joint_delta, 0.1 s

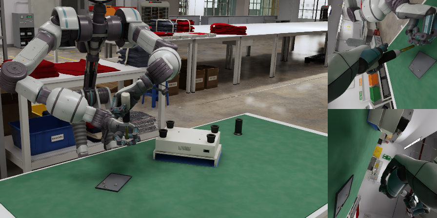R joints 80 44 -97 100 -43 -51 37, 820 -143 125, 91 -37 -17, 39 91 12, 0, tips 24 50 133, 28 65 135, 9 55 85. L joints 99 1 -75 37 120 -69 -134, 905 -214 262, 46 -52 -72, 79 61 7, 0, tips 84 -118 98, 31 -51 100, 7 -52 90. Torso joints 500. Base. Camera 2296 -789 715, -84 47 -26, 48 88 3

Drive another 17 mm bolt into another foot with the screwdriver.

R500500500500500500500501t501502500i500498499m500500500 L501499499499500498503500t498500501i500500493m501499493 B500500500
